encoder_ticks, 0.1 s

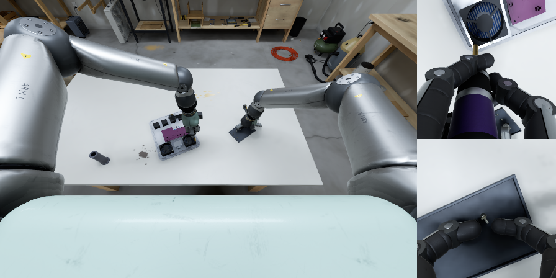R joints 83 25 -129 72 -40 -4 -146, 630 -231 6, 22 0 -98, 29 -96 6, 10, tips 0 -15 128, 23 103 129, 0 13 131, -23 103 129. L joints 100 18 -122 99 -58 1 -11, 524 74 149, 7 -3 -100, 100 -1 8, 24, tips 0 9 144, 23 -1 147, 0 -33 146, -23 10 140. Torso joints 797. Base. Head 0 60. Camera 122 -1 747, 50 0 -87, 0 -100 0
2997,2336,577,2863,1595,2007,385,10,0,-15,128,23,103,129,0,13,131,-23,103,129,3186,2252,664,3171,1393,2063,1923,24,0,9,144,23,-1,147,0,-33,146,-23,10,140,797,0,0,2048,2047,2732

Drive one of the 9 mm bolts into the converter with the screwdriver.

2992,2331,576,2853,1599,2009,383,10,0,-15,129,23,102,130,0,13,131,-23,103,129,3182,2252,662,3169,1396,2062,1922,9,0,-10,134,23,-1,146,0,-6,138,-23,11,139,797,0,0,2048,2047,2732
